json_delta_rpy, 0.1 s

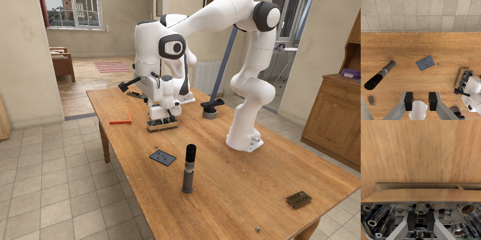R 360 14 38, 0 0 -100, 100 -4 0, 17. L 602 330 329, 1 0 -100, 0 -100 0, 24. Camera 879 1028 630, -47 -76 -45, -87 50 6

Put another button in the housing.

{"right": {"position": {"x": 0.1, "y": 0.4, "z": 8.7}}}
